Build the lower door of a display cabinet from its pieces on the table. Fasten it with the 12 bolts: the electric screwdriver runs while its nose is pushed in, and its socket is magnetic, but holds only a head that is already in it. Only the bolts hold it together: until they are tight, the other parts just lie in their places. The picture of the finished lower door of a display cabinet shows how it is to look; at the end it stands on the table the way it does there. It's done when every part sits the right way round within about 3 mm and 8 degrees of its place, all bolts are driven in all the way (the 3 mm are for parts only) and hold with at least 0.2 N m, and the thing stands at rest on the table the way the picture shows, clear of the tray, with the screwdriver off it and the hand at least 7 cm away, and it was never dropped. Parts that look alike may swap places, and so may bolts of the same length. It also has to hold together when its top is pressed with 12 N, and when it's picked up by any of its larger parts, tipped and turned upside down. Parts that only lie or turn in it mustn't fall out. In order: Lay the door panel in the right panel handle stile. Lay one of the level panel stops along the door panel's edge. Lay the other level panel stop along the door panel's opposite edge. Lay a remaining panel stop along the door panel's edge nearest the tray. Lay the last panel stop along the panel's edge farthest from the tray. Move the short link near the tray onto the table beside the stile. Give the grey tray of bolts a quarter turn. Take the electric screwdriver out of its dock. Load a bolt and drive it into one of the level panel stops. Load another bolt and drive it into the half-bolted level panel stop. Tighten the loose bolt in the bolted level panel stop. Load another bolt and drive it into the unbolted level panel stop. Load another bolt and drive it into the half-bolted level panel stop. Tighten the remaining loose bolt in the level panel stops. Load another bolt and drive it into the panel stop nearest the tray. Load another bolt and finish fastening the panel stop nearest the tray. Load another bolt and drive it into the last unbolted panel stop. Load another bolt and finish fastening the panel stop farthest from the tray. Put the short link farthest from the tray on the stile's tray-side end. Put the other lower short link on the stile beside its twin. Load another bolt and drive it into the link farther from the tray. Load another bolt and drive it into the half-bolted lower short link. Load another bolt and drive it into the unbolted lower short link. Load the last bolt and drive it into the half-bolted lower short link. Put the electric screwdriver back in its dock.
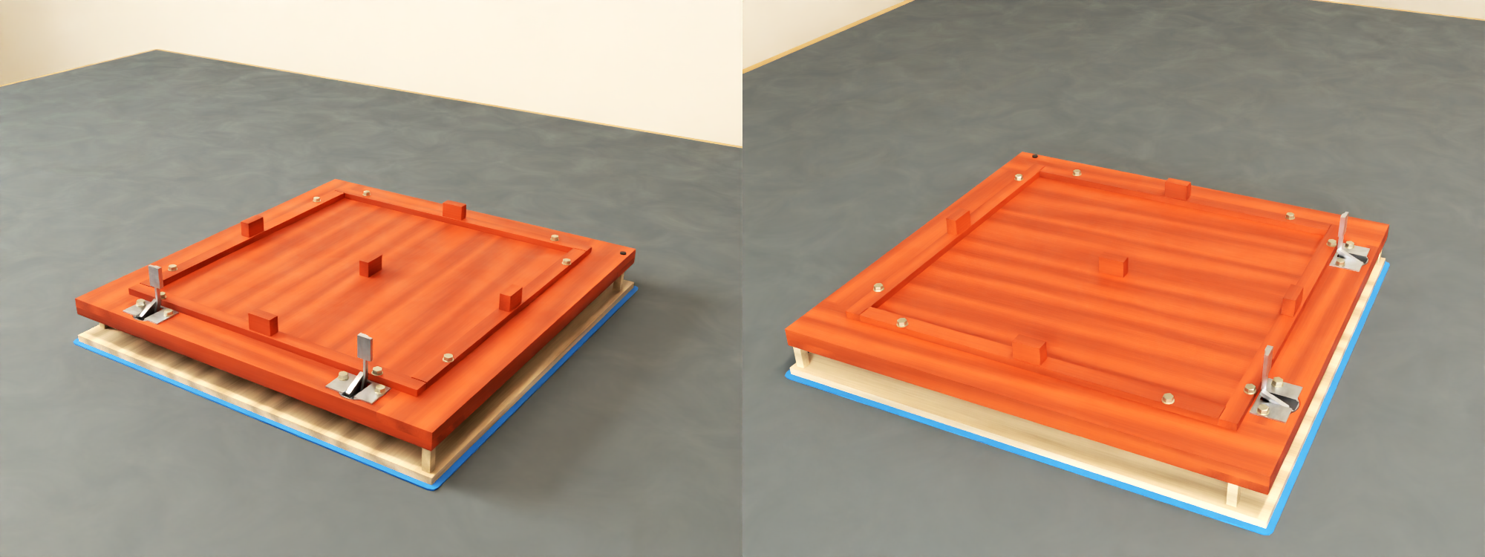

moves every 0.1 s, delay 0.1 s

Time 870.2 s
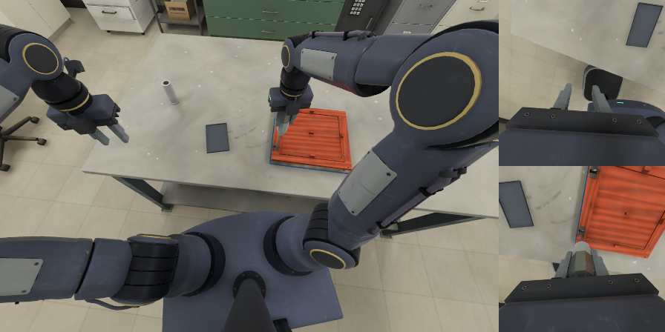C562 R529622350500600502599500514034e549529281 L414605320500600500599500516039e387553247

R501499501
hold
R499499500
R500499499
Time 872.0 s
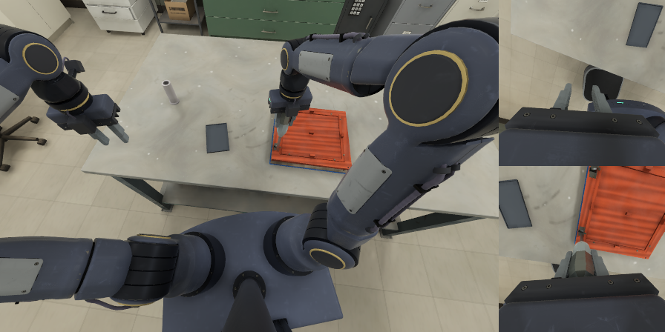C562 R529625350501600502599499514034e548529283 L413605320500600500599500516039e387553247

R501504500
hold
R502503499
R501503498
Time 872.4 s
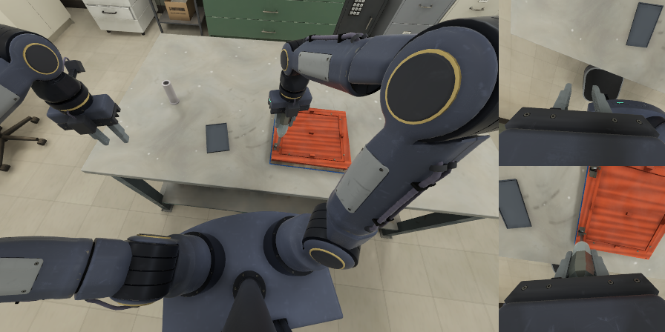C562 R529625350501600501599499514034e547529283 L413605320500600500599500516039e387553247

hold
R500503498
hold
R500503499
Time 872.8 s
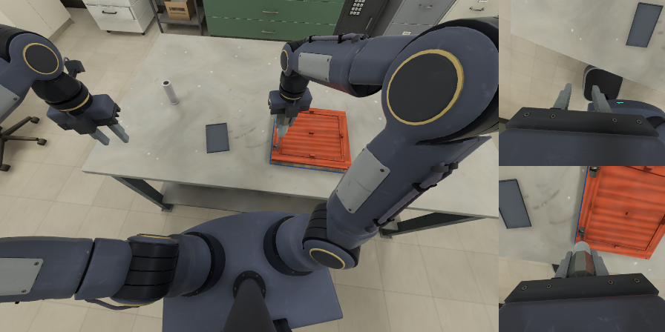C562 R529625350501600502599499514034e548529283 L413605320500600500599500516039e387553247

R500503500
R501503500
hold
R502503498
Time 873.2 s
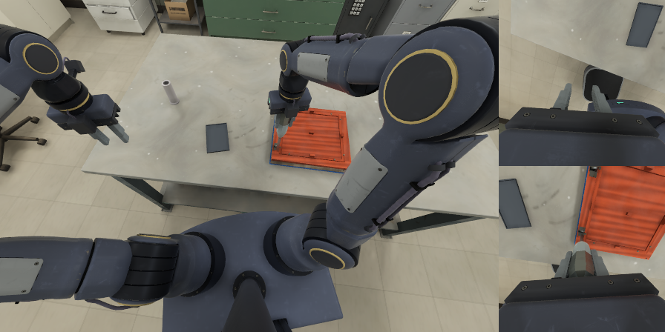C562 R529625350501600501599499514034e547529284 L413605320500600500599500516039e387553247

hold
R501503498
R500503499
hold
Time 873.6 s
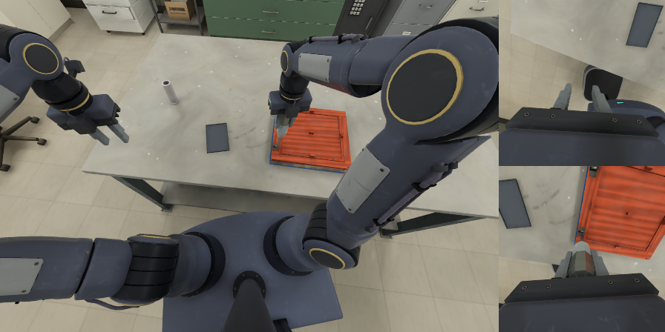C562 R529626350501600502599499514034e547529283 L413605320500600500599500516039e387553247

hold
R501503499
hold
R501504499
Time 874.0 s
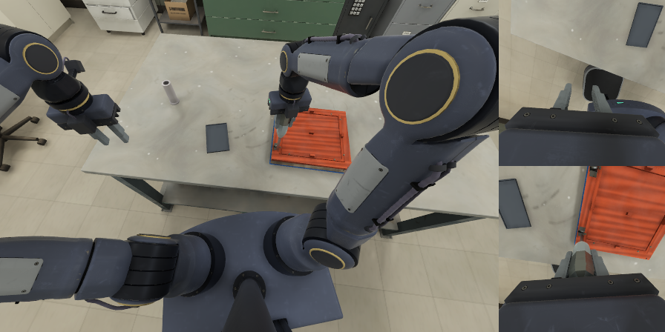C562 R529626350501600502599499514034e547529283 L413605320500600500599500516039e387553247

hold
hold
hold
hold
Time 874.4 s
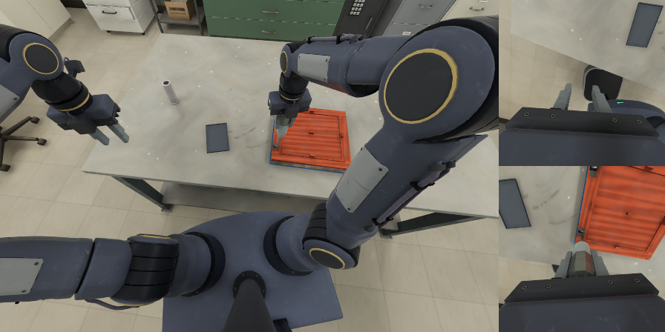C562 R529626350501600502599499514034e547529284 L413605320500600500599500516039e387553247

hold
hold
R500503499
hold
